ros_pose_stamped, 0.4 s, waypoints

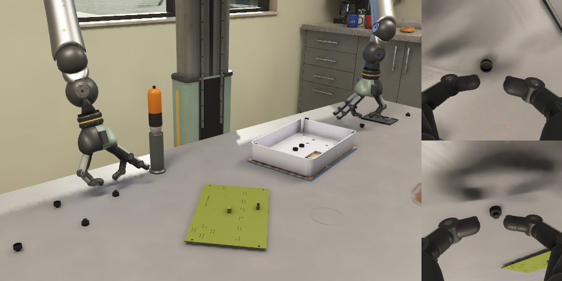R 248 -575 31, 32 7 -95, -3 100 6, 24, tips 0 -22 129, 23 103 129, 0 20 130, -23 100 131. L 346 388 38, 0 0 -100, 63 78 0, 24, tips 0 22 129, 23 -102 129, 0 -20 131, -23 -101 131. Base. Camera 1172 -986 514, -73 58 -35, 62 78 1
right_pose: {position: {x: 0.2485, y: -0.5748, z: 0.0308}, orientation: {x: -0.010, y: 0.986, z: 0.034, w: 0.160}}
right_gripper: {position: 0.0240}
right_thumb: {thumb_x: 0.0000, thumb_y: -0.0217, thumb_z: 0.1291}
right_index: {index_x: 0.0230, index_y: 0.1027, index_z: 0.1291}
right_middle: {middle_x: 0.0000, middle_y: 0.0200, middle_z: 0.1304}
right_ring: {ring_x: -0.0230, ring_y: 0.1004, ring_z: 0.1312}
left_pose: {position: {x: 0.3463, y: 0.3882, z: 0.0385}, orientation: {x: 0.333, y: 0.943, z: 0.002, w: 0.001}}
left_gripper: {position: 0.0239}
left_thumb: {thumb_x: 0.0000, thumb_y: 0.0216, thumb_z: 0.1286}
left_index: {index_x: 0.0230, index_y: -0.1025, index_z: 0.1293}
left_middle: {middle_x: 0.0000, middle_y: -0.0200, middle_z: 0.1305}
left_ring: {ring_x: -0.0230, ring_y: -0.1011, ring_z: 0.1306}
base: {forward: 0.0000, left: 0.0000, turn_left: 0.000}

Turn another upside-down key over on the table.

right_pose: {position: {x: 0.2558, y: -0.5810, z: 0.0394}, orientation: {x: -0.020, y: 1.000, z: 0.001, w: -0.002}}
right_gripper: {position: 0.0236}
right_thumb: {thumb_x: 0.0000, thumb_y: -0.0213, thumb_z: 0.1291}
right_index: {index_x: 0.0230, index_y: 0.1025, index_z: 0.1285}
right_middle: {middle_x: 0.0000, middle_y: 0.0195, middle_z: 0.1302}
right_ring: {ring_x: -0.0230, ring_y: 0.1035, ring_z: 0.1282}
left_pose: {position: {x: 0.3461, y: 0.3883, z: 0.0385}, orientation: {x: 0.333, y: 0.943, z: 0.002, w: 0.001}}
left_thumb: {thumb_x: 0.0000, thumb_y: 0.0221, thumb_z: 0.1287}
left_index: {index_x: 0.0230, index_y: -0.1024, index_z: 0.1295}
left_middle: {middle_x: 0.0000, middle_y: -0.0201, middle_z: 0.1304}
left_ring: {ring_x: -0.0230, ring_y: -0.1030, ring_z: 0.1288}
base: {forward: 0.0001, left: 0.0000, turn_left: 0.000}
